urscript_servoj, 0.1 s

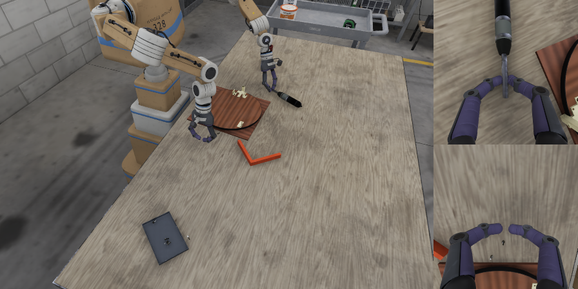R joints 98 33 -127 88 -63 3 -28, 412 -348 25, -2 -13 -99, -99 11 0, 9, tips 0 -13 130, 0 12 130. L joints 89 9 -131 54 -26 13 -144, 587 132 20, 34 -31 -89, -44 -89 14, 5, tips 0 10 146, 0 -12 146. Torso joints 471. Base. Camera 758 -1078 824, -25 65 -71, 93 36 1
servoj([1.7140, 0.5711, -2.2238, 1.5418, -1.1065, 0.0463, -0.4927]) # right
rq_move(237) # right
set_thumb([0.000, -0.013, 0.130]) # right
set_index([0.000, 0.012, 0.130]) # right
servoj([1.5494, 0.1553, -2.2789, 0.9449, -0.4480, 0.2247, -2.5058]) # left
rq_move(245) # left
set_thumb([0.000, 0.010, 0.146]) # left
set_index([0.000, -0.012, 0.146]) # left
set_torso([0.471])
set_base([0.000, 0.000, 0.0000])

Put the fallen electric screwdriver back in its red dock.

servoj([1.7140, 0.5708, -2.2238, 1.5413, -1.1068, 0.0473, -0.4933]) # right
rq_move(238) # right
servoj([1.5640, 0.1878, -2.2739, 1.0160, -0.4475, 0.1858, -2.5009]) # left
rq_move(255) # left
set_thumb([0.000, -0.004, 0.139]) # left
set_index([0.000, 0.010, 0.135]) # left
